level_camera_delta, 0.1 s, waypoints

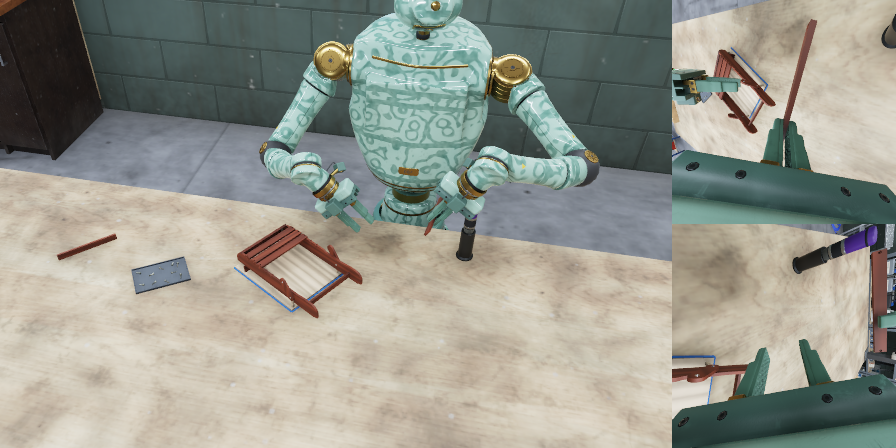R 64 1041 1234, 69 71 -16, 69 -70 -16, 40. L 237 975 1173, -53 84 13, 77 54 -33, 5. Base. Camera 1214, 0 65 76, 100 0 0

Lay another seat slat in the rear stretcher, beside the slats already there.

R500500500500500500501 L477514502502497504495 B500500500
